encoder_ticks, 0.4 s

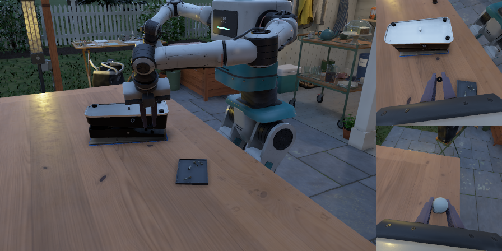R joints 117 69 -127 126 -108 99 -39, 362 -434 919, 3 -50 -86, -100 -6 0, 37. L joints 84 47 -89 68 -63 84 100, 525 238 905, -14 -48 -87, -98 17 7, 17. Torso joints 351. Base. Camera 754 1157 1282, -34 -86 -38, -93 37 0
3379,2834,597,3481,817,3169,1610,37,3006,2579,1038,2827,1334,3000,3186,17,351,0,0,2048

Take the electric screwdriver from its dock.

3465,2850,671,3485,907,3274,1556,0,3028,2437,1038,2739,1309,2922,3361,0,351,0,0,2048
